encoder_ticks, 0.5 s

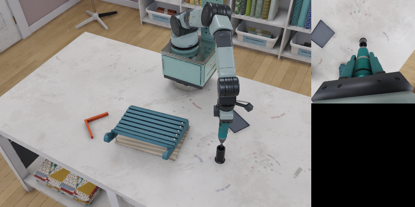R joints -55 53 -23 70 20 62 93, 443 382 229, 0 0 -100, 89 46 0, 38. Camera 1338 677 1272, -59 -41 -69, -51 85 -7
1422,2646,1790,2839,2277,2752,3112,38

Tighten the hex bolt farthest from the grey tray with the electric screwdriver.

1446,2570,1769,2877,2264,2792,3108,28
